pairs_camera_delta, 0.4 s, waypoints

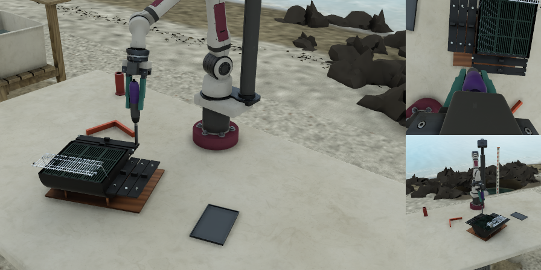R -210 -92 1407, -10 96 25, -97 -15 20, 29. Camera 839, 1 -87 -49

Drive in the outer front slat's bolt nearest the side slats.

position x=+0 y=+5 z=+3 grip=-29
